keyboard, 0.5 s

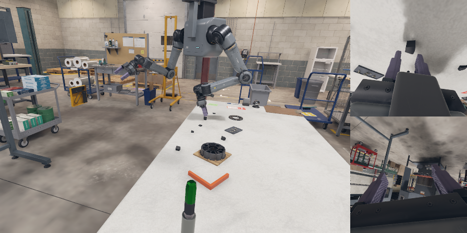R -436 227 1540, -72 58 -38, 64 35 -69, 94. L 266 498 1458, 33 94 -9, 25 1 97, 32. Base. Camera 549, 1 34 94, 100 -4 0

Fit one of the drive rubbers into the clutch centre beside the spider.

L> d1 f19 w1
